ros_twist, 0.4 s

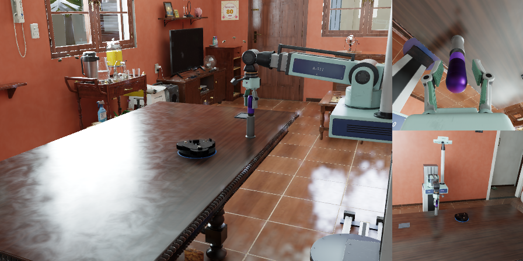R 546 -29 163, -1 0 -100, 78 -62 -1, 58. Base. Camera -27 1755 578, 42 -86 -28, -90 -43 -2

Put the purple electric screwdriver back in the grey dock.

twist: {linear: {x: -0.001, y: 0.002, z: 0.020}, angular: {x: 0.00, y: 0.00, z: 0.00}}
gripper: {position: 0.056}
cmd_vel: {linear: {x: 0.000, y: 0.000}, angular: {z: 0.000}}
